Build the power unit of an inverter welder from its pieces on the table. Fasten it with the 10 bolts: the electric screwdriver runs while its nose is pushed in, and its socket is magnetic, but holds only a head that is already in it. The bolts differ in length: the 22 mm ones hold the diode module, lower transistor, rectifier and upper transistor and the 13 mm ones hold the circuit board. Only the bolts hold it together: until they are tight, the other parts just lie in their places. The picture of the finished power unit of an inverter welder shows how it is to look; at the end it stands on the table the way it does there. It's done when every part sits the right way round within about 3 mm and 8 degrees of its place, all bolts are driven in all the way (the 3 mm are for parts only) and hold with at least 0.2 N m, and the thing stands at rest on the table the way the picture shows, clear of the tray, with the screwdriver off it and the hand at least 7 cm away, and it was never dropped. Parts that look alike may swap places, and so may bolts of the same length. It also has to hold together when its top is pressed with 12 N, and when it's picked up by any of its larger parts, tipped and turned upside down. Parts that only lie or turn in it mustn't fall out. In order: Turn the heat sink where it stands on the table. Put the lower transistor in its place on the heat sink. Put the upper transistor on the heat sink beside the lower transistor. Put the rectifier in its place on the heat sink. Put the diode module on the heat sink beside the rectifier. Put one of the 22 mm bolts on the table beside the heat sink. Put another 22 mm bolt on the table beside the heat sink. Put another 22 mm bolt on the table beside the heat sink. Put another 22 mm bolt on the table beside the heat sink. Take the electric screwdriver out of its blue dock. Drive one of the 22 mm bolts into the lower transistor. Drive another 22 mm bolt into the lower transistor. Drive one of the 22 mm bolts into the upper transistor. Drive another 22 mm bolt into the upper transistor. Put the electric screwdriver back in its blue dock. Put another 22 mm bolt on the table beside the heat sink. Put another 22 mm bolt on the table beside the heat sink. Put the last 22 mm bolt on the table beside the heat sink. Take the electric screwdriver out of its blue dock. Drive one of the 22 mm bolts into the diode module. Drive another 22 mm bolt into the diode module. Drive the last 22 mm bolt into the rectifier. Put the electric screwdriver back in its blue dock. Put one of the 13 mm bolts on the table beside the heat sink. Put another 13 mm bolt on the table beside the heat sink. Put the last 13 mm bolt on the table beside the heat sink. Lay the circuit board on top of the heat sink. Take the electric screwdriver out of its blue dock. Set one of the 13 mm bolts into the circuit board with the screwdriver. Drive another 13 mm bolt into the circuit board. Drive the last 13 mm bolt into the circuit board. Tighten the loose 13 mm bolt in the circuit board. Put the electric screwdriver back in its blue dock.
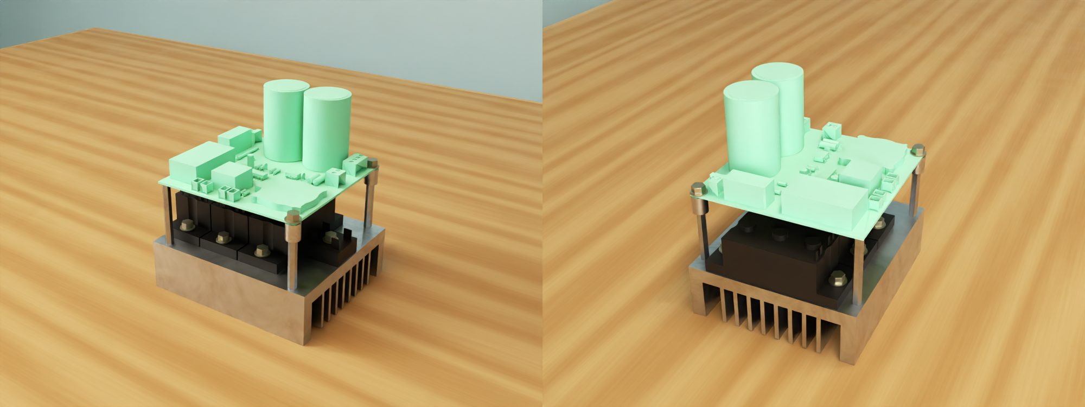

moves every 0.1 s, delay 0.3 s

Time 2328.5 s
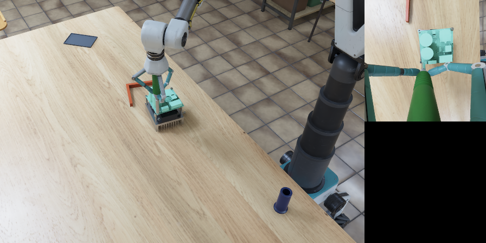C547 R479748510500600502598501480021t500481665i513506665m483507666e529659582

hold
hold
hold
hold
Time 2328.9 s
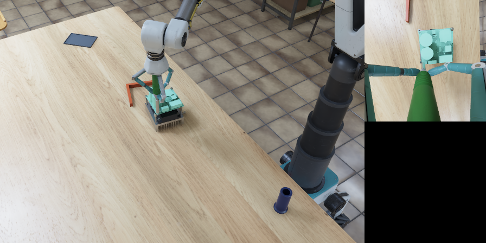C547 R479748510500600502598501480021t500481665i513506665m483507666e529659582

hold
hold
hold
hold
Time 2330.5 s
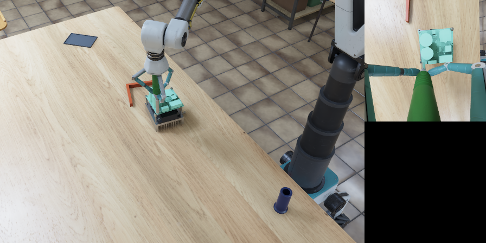C547 R479748510500600502598501480021t500481665i513506665m483507666e529659582

hold
hold
hold
hold
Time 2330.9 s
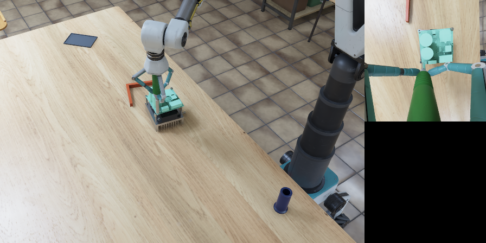C547 R479748510500600502598501480021t500481665i513506665m483507666e529659582

hold
hold
hold
hold
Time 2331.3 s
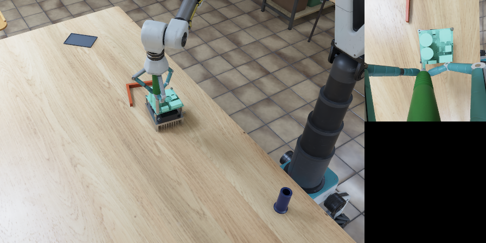C547 R479748510500600502598501480021t500481665i513506665m483507666e529659582

hold
hold
R502497501
hold
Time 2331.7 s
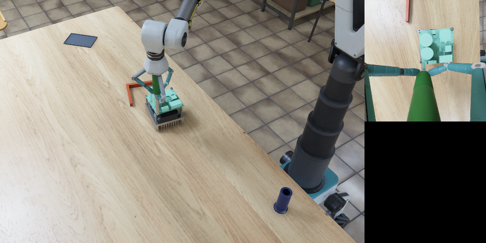C547 R479748510500600502598501480021t500481665i513506665m483507666e529659582

R502496501
R501495501
hold
R501495501
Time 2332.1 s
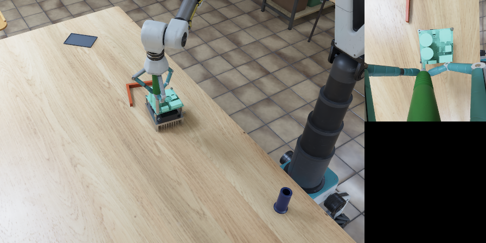C547 R479748510500600502598501480021t500481665i513506665m483507666e529659582

R501495501
hold
hold
hold
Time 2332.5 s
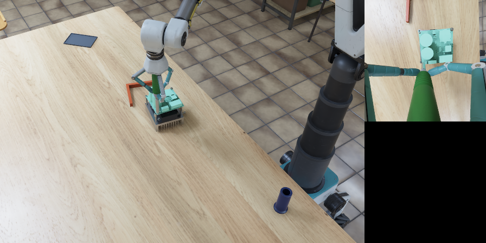C547 R478748510500600502598500480021t500481665i513506665m483507666e529659582

hold
hold
hold
hold
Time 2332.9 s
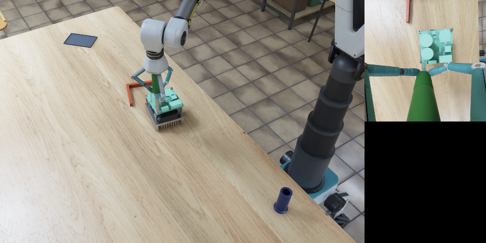C547 R478747510500600502598500480021t500481665i513506665m483508666e529659582

hold
hold
hold
hold
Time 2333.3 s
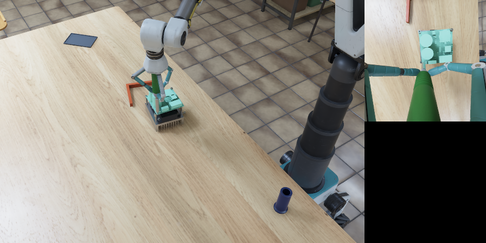C547 R478747510500600502598500480021t500481665i513506665m483508666e529659582

hold
hold
hold
hold
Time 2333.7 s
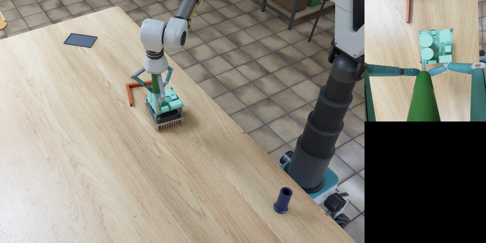C547 R478747510500600502598500480021t500481665i513506665m483508666e529659582

hold
hold
hold
hold
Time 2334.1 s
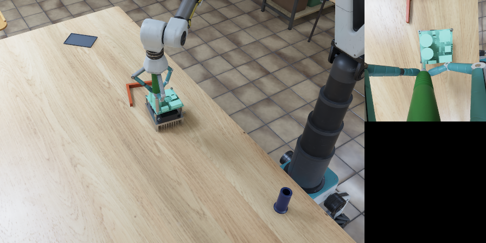C547 R478747510500600502598500480021t500481665i513506665m483508666e529659582

hold
hold
hold
hold
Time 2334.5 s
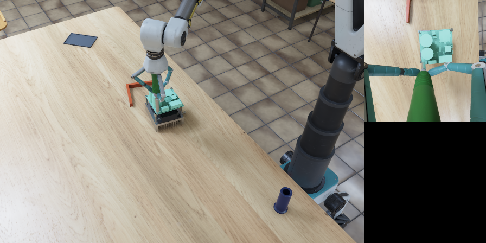C547 R478747510500600502598500480021t500481665i513506665m483508666e529659582

hold
hold
hold
hold
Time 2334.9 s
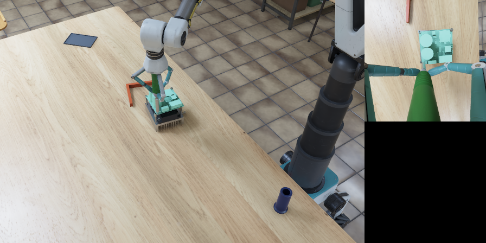C547 R478747510500600502598500480021t500481665i513506665m483508666e529659582

hold
hold
hold
hold
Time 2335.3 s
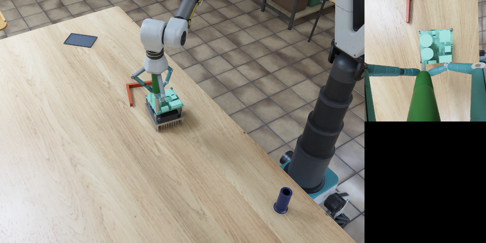C547 R478747510500600502598500480021t500481665i513506665m484508666e529659582

hold
hold
hold
hold
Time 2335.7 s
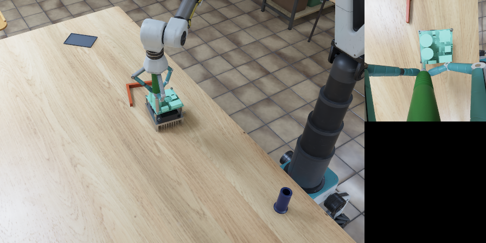C547 R478747510500600502598500480021t500481665i513506665m484508666e529659582

hold
hold
hold
hold
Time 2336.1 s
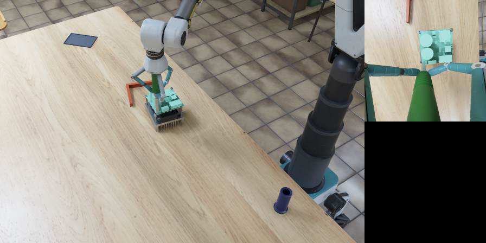C547 R478747510500600502598500480021t500481665i513506665m484508666e529659582

hold
hold
Rm523486483
hold
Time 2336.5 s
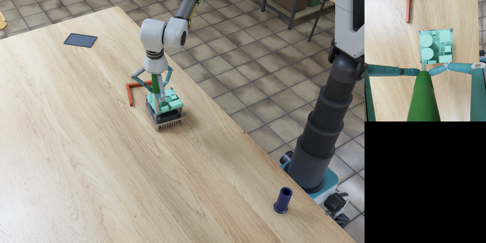C547 R478747510500600502598500480021t500481665i513506665m484508666e529659582

Rm522486484
hold
hold
Rm523486483
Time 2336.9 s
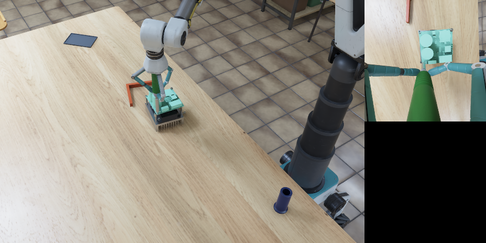C547 R478747510500600502598500480021t500481665i513506665m484508666e529659582

hold
hold
Rm522486484
hold
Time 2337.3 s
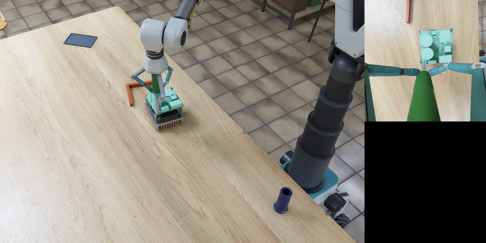C547 R478747510500600502598500480021t500481665i513506665m484508666e529659582

hold
Rm523486483
hold
Ri485492488
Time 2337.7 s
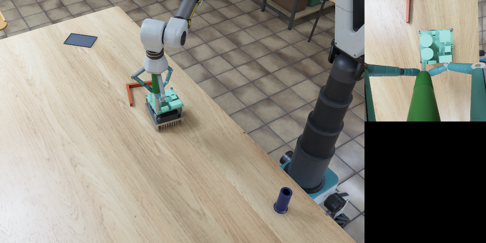C547 R478747510500600502598500480021t500481665i513506665m483508666e529659582

Rm522486484
hold
hold
hold
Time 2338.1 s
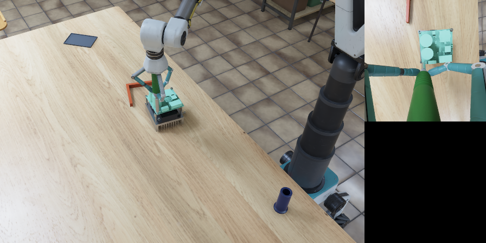C547 R478747510500600502598500480021t500482665i513506665m483508666e529659582

hold
hold
hold
hold
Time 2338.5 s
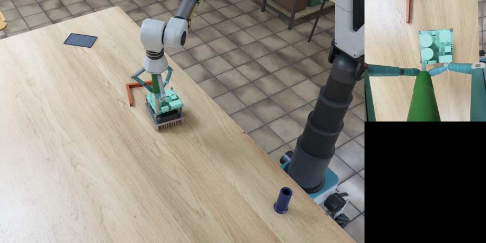C547 R478747510500600502598500480021t500482665i513506665m483508666e529659582

hold
hold
hold
hold
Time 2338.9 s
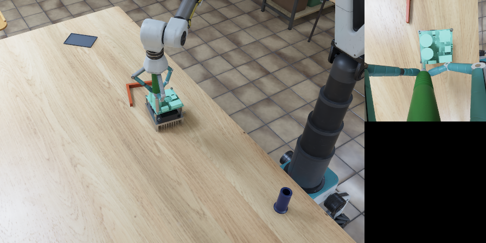C547 R478747510500600502598500480021t500482665i513506665m483508666e529659582

hold
hold
hold
hold
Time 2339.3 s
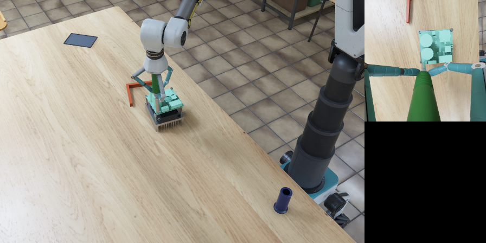C547 R478747510500600502598500480021t500482665i513506665m483508666e529659582

hold
hold
hold
hold
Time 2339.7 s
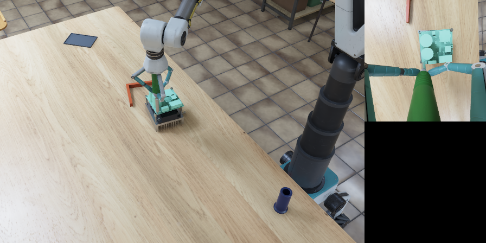C547 R478747510500600502598500480021t500482665i513506665m483508666e529659582

hold
hold
hold
hold
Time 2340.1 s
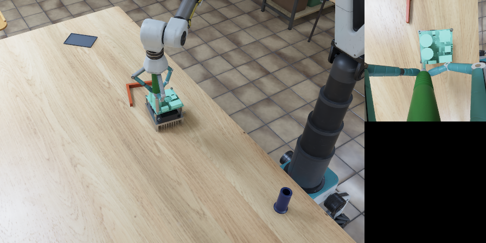C547 R478747510500600502598500480021t500482665i513506665m483508666e529659582

hold
hold
hold
hold
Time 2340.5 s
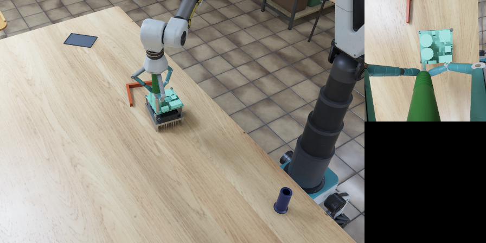C547 R478747510500600502598500480021t500482665i513506665m483508666e529659582

hold
hold
hold
hold
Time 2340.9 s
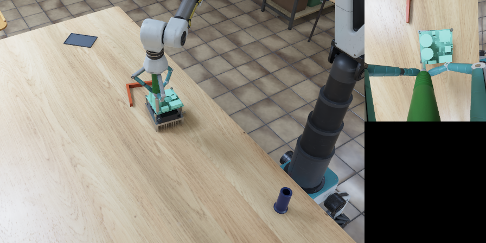C547 R478747510500600502598500480021t500482665i513506665m483508666e529659582

hold
hold
hold
hold
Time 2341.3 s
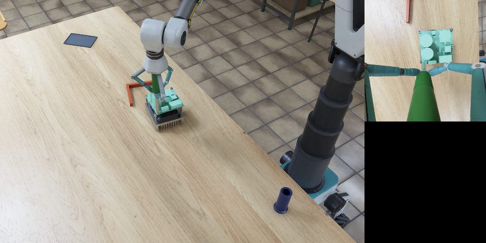C547 R478747510500600502598500480021t500482665i513506665m483508666e529659582

hold
hold
hold
hold
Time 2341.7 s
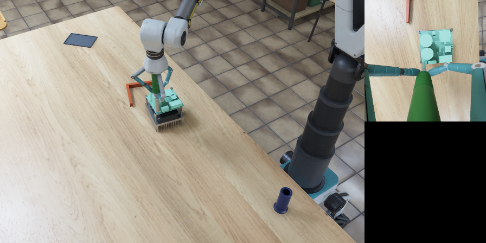C547 R478747510500600502598500480021t500482665i513506665m483508666e529659582

hold
hold
hold
hold
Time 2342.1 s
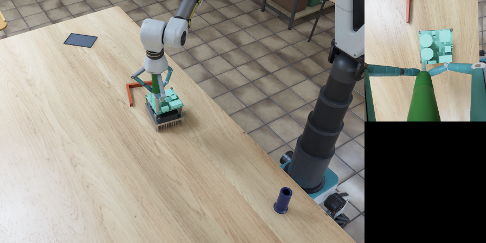C547 R478747510500600502598500480021t500482665i513506665m483508666e529659582

hold
hold
hold
hold
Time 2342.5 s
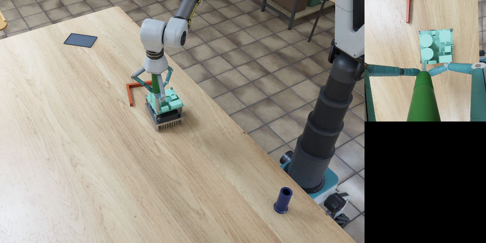C547 R478747510500600502598500480021t500482665i513506665m483508666e529659582

hold
hold
hold
hold
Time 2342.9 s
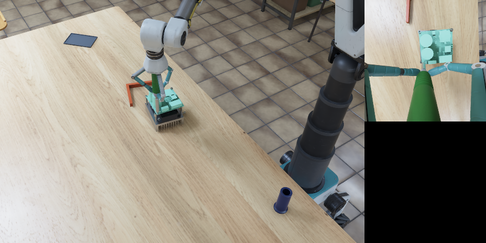C547 R478747510500600502598500480021t500482665i513506665m483508666e529659582

hold
hold
hold
hold
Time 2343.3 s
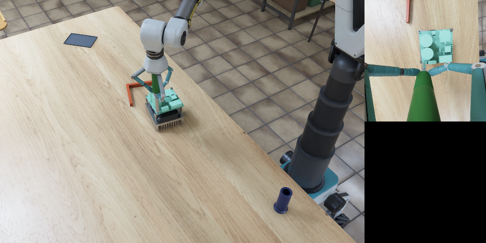C547 R478747510500600502598500480021t500482665i513506665m483508666e529659582

hold
hold
hold
hold
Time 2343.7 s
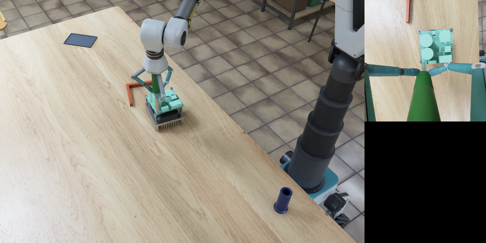C547 R478747510500600502598500480021t500482665i513506665m483508666e529659582

hold
hold
hold
hold
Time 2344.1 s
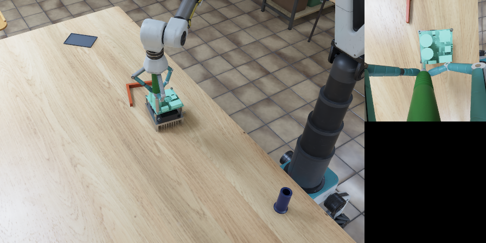C547 R478747510500600502598500480021t500482665i513506665m483508666e529659582

hold
R502497500
hold
R501496499
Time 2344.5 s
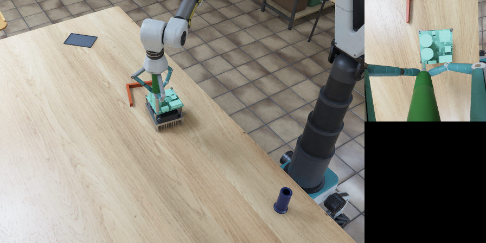C547 R478747510500600502598500480021t500482665i513506665m483508666e529659582

hold
R500496499i485491487
Rm523486483
R500498500
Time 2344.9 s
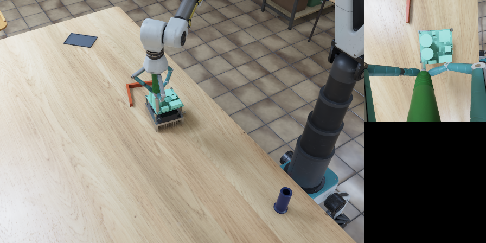C547 R478747510500600502598500480021t500482665i513506665m483508666e529659582

R500498500m523485483
hold
Rm522485483
hold
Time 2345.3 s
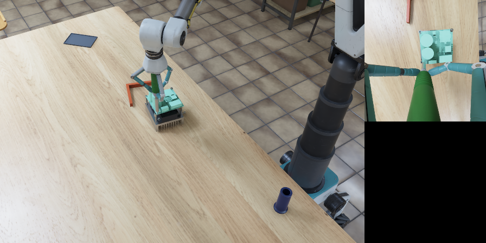C547 R478747510500600503598500480021t500482665i513506665m484508666e529659581

R501497500
hold
hold
hold
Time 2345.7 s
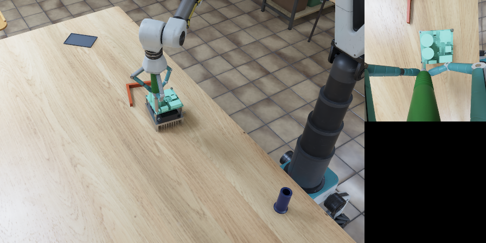C547 R478747510500600503598500480021t500482665i513506665m484508666e529659581

hold
hold
hold
hold
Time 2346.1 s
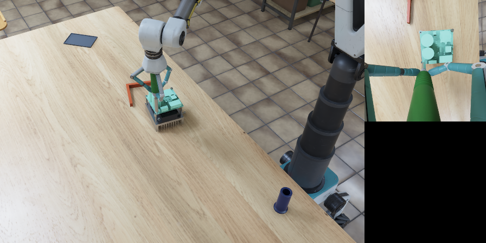C547 R477747510500600503598500480021t500482665i513506665m484508666e529659581

hold
hold
hold
hold
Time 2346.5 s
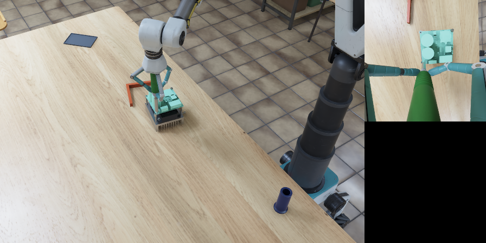C547 R477747510500600503598500480021t500482665i513506665m484508666e529659581

hold
hold
hold
hold
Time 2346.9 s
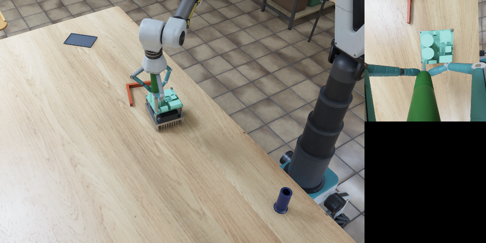C547 R477747510500600503598500480021t500482665i513506665m484508666e529659581

hold
hold
hold
hold
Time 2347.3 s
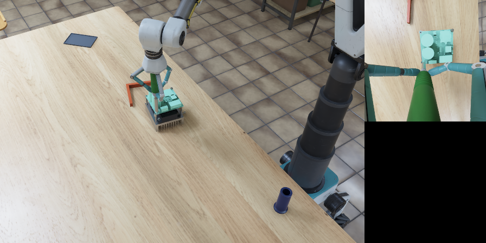C547 R477747510500600502598500480021t500482665i513506665m484508666e529659581

hold
hold
hold
hold
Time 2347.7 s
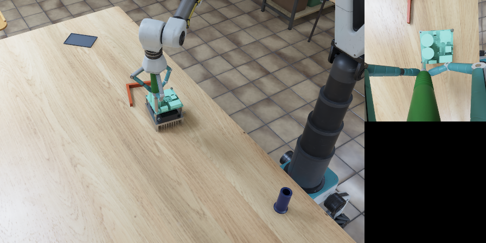C547 R477747510500600502598500480021t500482665i513506665m484508666e529659581

hold
hold
hold
Ri485492488
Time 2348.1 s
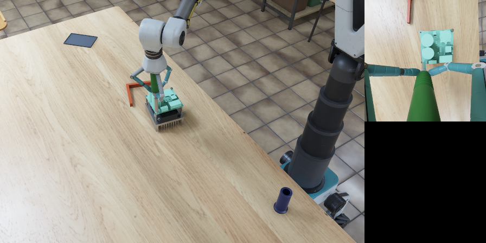C547 R477747510500600502598500480021t500482665i513506665m484508666e529659581

hold
hold
hold
hold
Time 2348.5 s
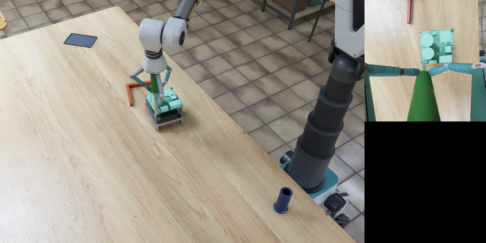C547 R477747510500600502598500480021t500482665i513506665m484508666e529659581

hold
hold
hold
hold
